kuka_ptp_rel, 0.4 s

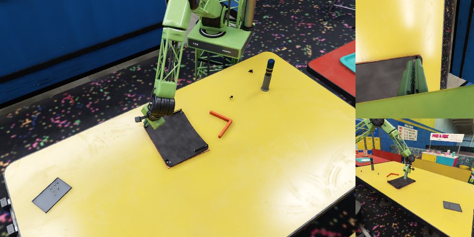R joints -6 51 92 -36 55 54, 901 -25 862, -13 -50 -86, -33 -79 51, 5. Torso joints 630. Base. Camera 1718 566 1971, -60 -31 -73, -42 90 -3

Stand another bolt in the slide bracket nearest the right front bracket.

PTP_REL {A1 0.34, A2 -1.89, A3 4.18, A4 3.45, A5 -4.55, A6 14.46}
GRIP(0.0)
